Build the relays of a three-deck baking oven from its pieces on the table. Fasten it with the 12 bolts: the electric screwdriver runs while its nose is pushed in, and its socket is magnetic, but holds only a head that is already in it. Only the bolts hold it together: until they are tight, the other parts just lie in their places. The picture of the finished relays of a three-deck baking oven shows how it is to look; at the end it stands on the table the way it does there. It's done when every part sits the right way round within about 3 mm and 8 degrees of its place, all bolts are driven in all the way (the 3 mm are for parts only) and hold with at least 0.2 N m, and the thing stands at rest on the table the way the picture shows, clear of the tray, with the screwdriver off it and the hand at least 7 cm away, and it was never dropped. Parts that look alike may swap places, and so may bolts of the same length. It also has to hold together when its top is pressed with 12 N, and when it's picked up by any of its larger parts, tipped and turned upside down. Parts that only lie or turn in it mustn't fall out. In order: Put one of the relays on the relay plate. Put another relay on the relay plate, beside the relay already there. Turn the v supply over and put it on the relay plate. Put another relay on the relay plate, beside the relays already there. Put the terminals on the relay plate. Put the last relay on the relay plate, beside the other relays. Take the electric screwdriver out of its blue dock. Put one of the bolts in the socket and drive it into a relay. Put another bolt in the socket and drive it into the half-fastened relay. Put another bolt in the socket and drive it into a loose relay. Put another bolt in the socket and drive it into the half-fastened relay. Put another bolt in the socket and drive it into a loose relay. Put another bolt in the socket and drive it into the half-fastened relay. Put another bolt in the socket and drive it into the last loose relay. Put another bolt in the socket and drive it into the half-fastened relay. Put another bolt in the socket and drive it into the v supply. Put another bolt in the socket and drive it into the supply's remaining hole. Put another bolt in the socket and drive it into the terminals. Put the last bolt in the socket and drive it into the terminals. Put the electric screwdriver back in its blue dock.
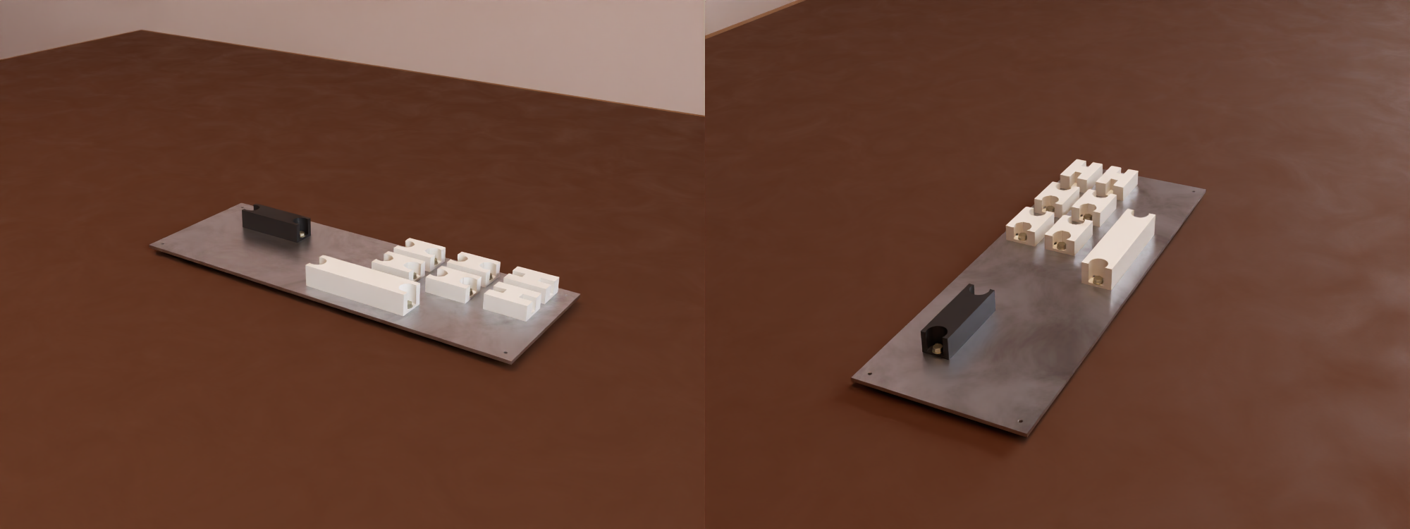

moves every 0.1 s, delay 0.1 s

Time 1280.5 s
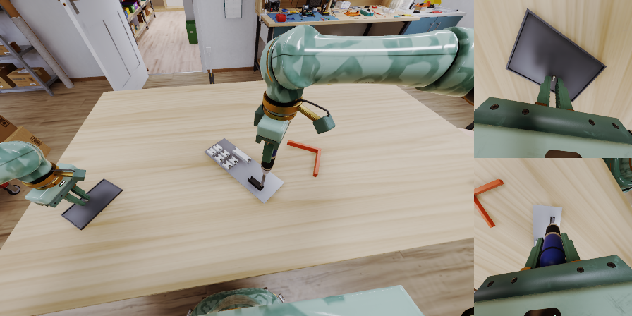C551 R516580319500600500456500410033e588524307 L373627309501600500486500401011e363553239

R501504500
R500503499 L500500500500500500489
R500503499
R500504499
R500504500
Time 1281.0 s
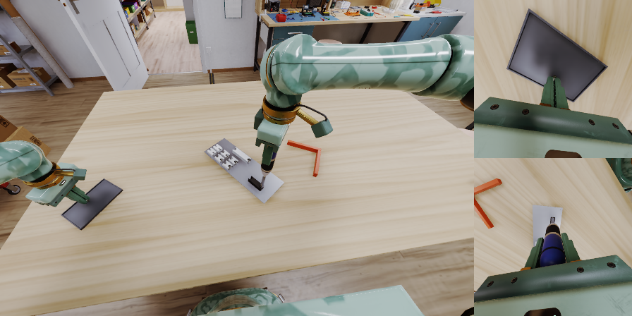C551 R516583320500600500456500410033e588525307 L373627309501600500486500401002e363553239

R499503500
L500499499
R500500499 L500498499
R501500500 L500496500500501500500
L500493500500505500500
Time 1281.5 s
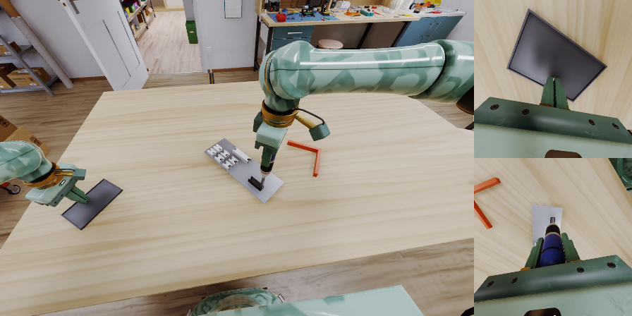C551 R516585320500600500456500410033e588527307 L373626309501600500486500401002e363553239

L500490500500511500500
R500500499 L501487499500518500500
L503485499499527500500
R500500499 L506485500499535499500
L512488501498541498500
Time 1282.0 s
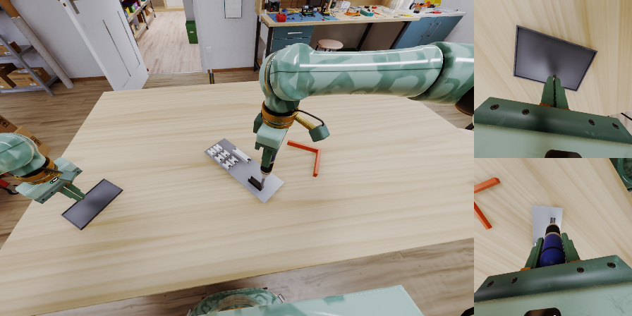C551 R516586320500600500456500410033e588527307 L374620309501600500447500415002e363551239

R501499499 L519491501497544498500
R501500499 L526494503496545497500
L531497504494545497500
L535499505493545498500
L536500505492545499500
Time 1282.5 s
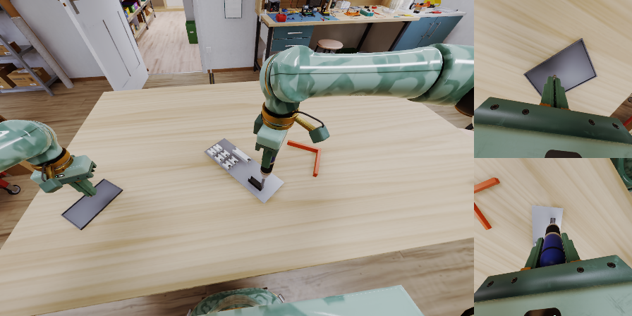C551 R517586320500600500456500410033e588527307 L388617311502599489401500483002e366555248

L536499506492544500500
L537499506492545501500
L535498506493545503500
L534498506494545504500
L534498507494544505500
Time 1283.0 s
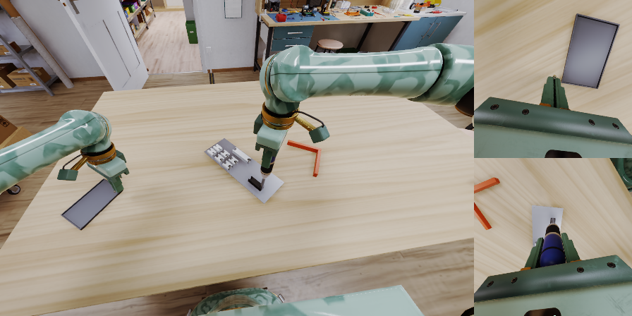C551 R517586320500600500456500410033e588527307 L407617314485597480422500563002e377559264

L534500508495544506500
L535500509496545507500
L535499510498544507500
L535498511499545507500
L534499511500545508500
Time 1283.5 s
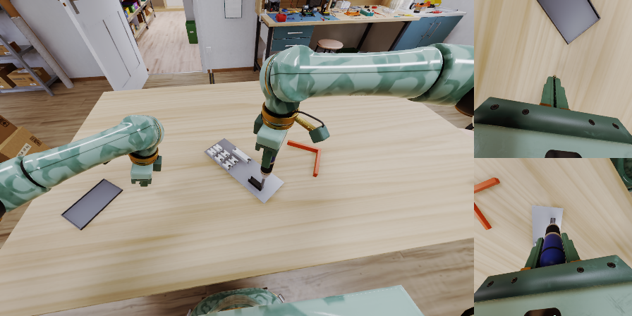C551 R517586320500600500456500410033e588527307 L426617320462592497494500600002e390563277

L536499512502545508500
L539499513503545507500
L540499514504545506500e518522499
L540499513505545506500
L540497512507545505500
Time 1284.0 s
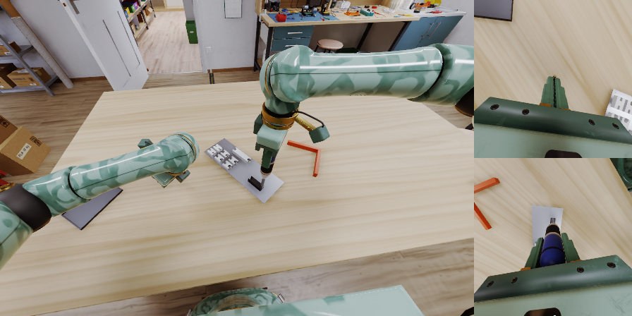C551 R517586320500600500456500410033e588528307 L446617328463586535570501571002e400574278

L541497511507545503500
L542497511508545502500
L543498511508545501500
L544498510508545500500
L546499508508544498500
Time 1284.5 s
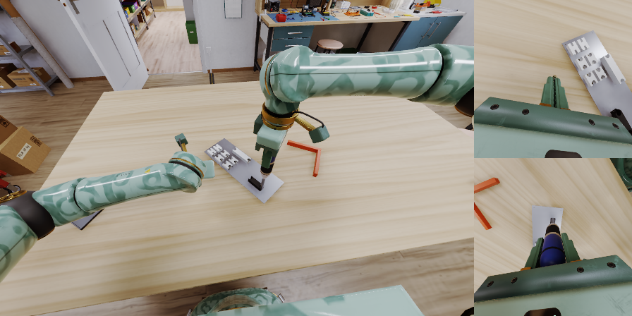C551 R517586320500600500456500410033e588528307 L469616334501578563600501496002e399574277

L546501506507540497500
L544503506505534496500
L541504506504525496500
L536505506503517497500
L528506505501509498500
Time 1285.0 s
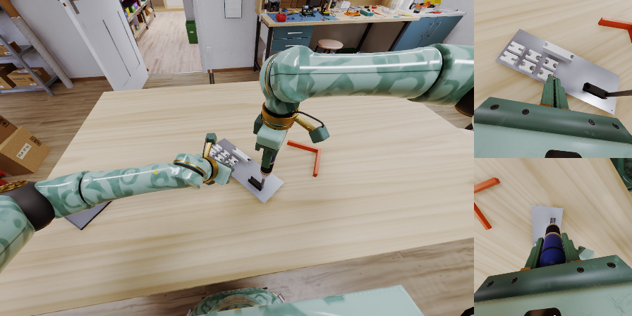C551 R517586320500600500456500410033e588528307 L492618338539571559583501444002e403572281

L519505505500503499500
L510503503500501499500
L504501501
hold
L500500499
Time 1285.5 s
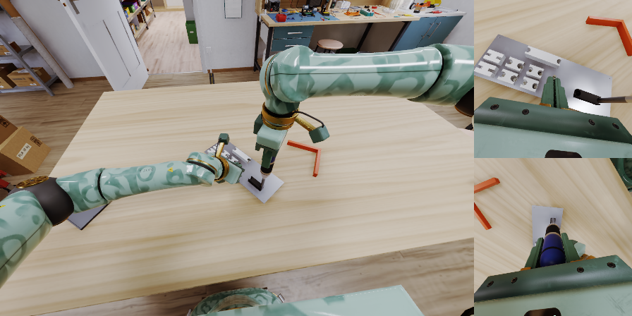C551 R517586320500600500456500410033e588528307 L497620339542571557581500441002e407572283

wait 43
L500500499
L500502499
L500506500
R500499500 L500508500
R500501500 L499508500
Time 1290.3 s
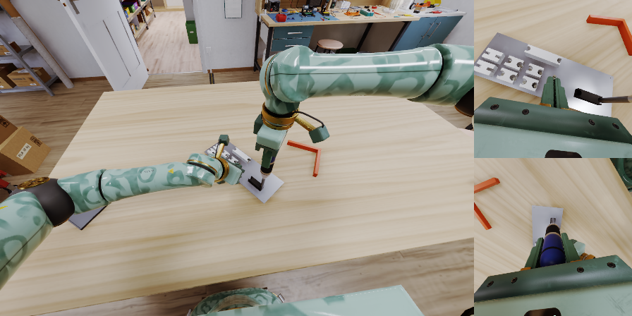C551 R517586320500600500456500410033e588528307 L497621339542571557581500441002e407573283

R500503500 L499506500
R500504499 L499505500
R500505499 L500504500
R500505499 L501503500
R500506500 L501503500
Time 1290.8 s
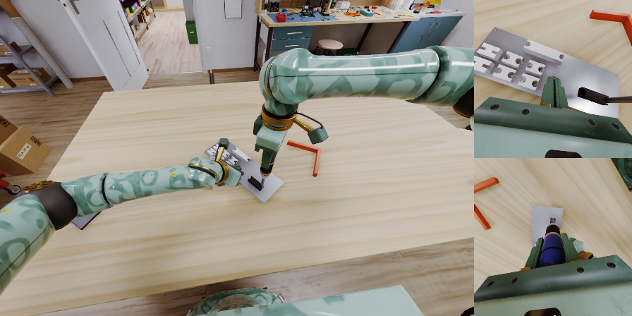C551 R516587320500600500456500410033e588528308 L497624340542570558581500441002e408575282

hold
L501504499
R501505499
hold
hold
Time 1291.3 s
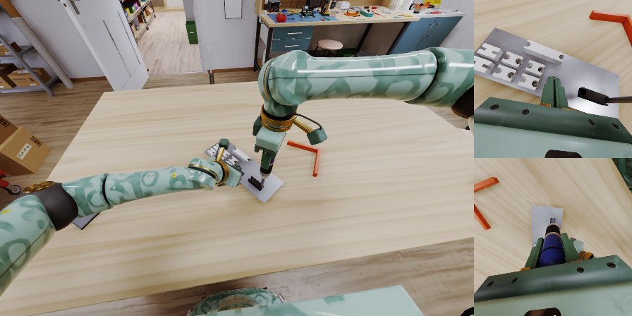C551 R516588320500600501456501410033e588529308 L497624340542570558581500442002e408575282

hold
R501505500
hold
hold
hold
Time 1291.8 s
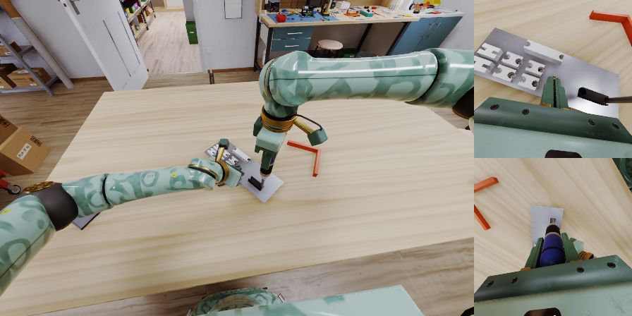C551 R516588320500600501456501410033e588529308 L497624340542570558581500442002e408575282

R501505500
hold
hold
hold
R500505499
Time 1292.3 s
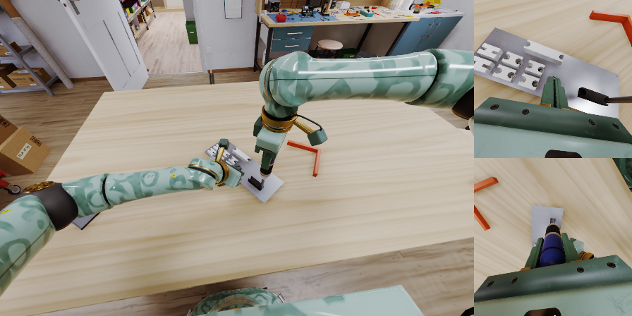C551 R517588320500600500456500410033e588529308 L497624340542570558581500442002e408575282

hold
hold
R501505500
hold
R500505499
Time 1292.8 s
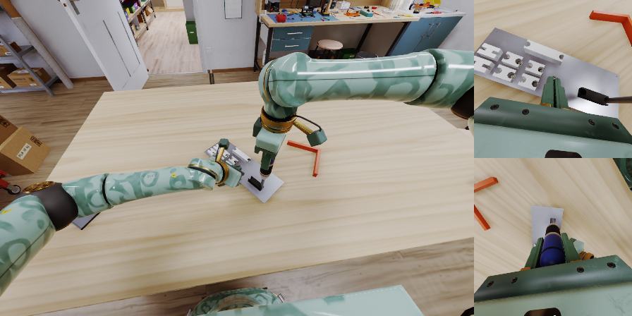C551 R516588320500600501456501410033e588529308 L497624340542570558581500442002e408575282

hold
hold
hold
hold
hold
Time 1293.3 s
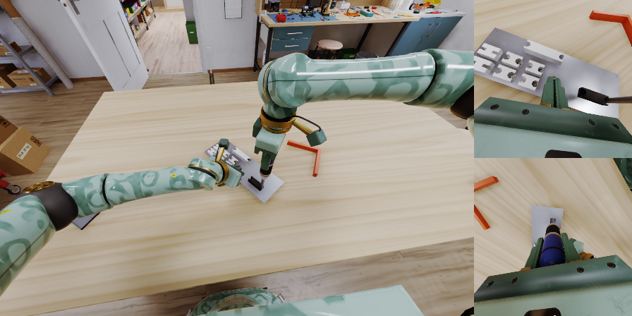C551 R516588320500600501456501410033e588529308 L497624340542570558581500442002e408575282

hold
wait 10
R501504500
R501502500
R500499500
R500496500
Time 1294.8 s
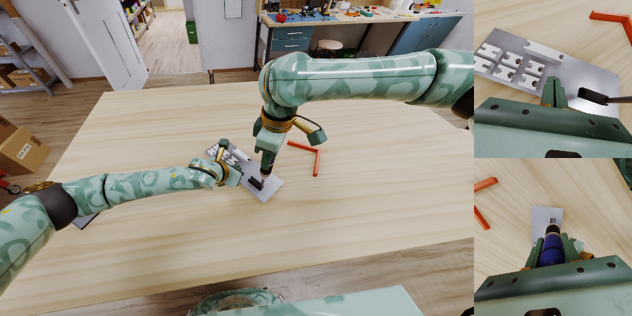C551 R516588320500600501456501410033e588528308 L497624340542570558581500442002e408575282

R500493499
R500487499
R500481499
R500483500
R500488500 L501503499
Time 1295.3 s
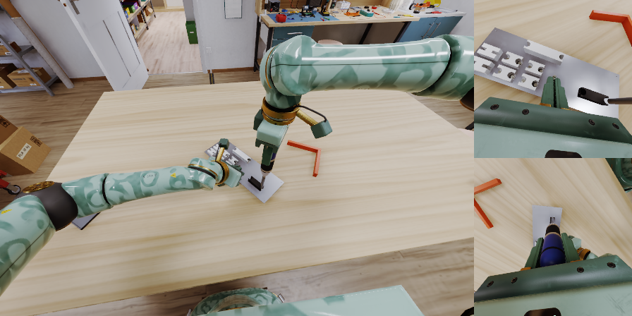C551 R516581320500600500456500410033e588524307 L497624340542570558581500442002e408575282

R500493500 L501501499
R500495501 L500497499
R499492502 L498491498502499498500
R496485501 L494484497506497496500
R491478502 L489481495511494493500
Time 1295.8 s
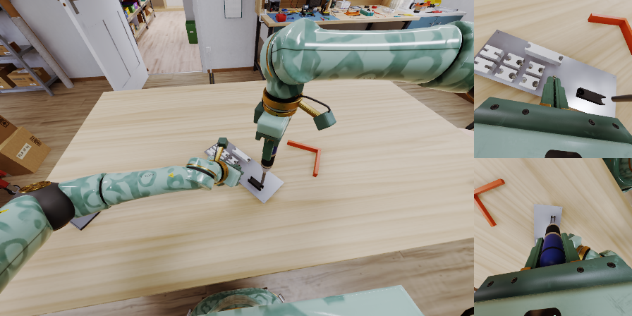C551 R516578320500600500456500410033e587522307 L496622339542568560582500442002e407574281

R486470505 L482480492516491490500
R479468509 L477481490521489487500
R470472512 L474483490524488487500
R462481515 L476487491523489489500
R456490517 L481492492518491492500
